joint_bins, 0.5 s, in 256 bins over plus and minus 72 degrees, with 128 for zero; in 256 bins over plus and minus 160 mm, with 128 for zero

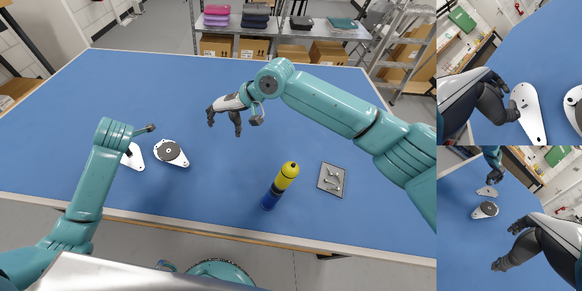R joints 80 15 -74 83 74 -61 -7, 533 51 892, 1 0 -100, 34 94 0, 80, tips 16 1 126, 21 95 126, 4 97 125. L joints 14 19 -4 121 -21 -104 58, 452 385 816, 6 10 -99, -49 -86 -12, 11, tips 18 -29 106, 18 -65 108, 6 -43 74. Torso joints 253. Base. Head 9 53. Camera 163 12 1298, 59 10 -80, 16 -99 0

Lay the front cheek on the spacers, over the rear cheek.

128 128 128 128 128 128 128 214 128 128 128 128 128 128 128 128 128 127 127 128 127 127 130 129 29 128 128 128 128 128 128 128 128 128 128 128 128 128 128 128
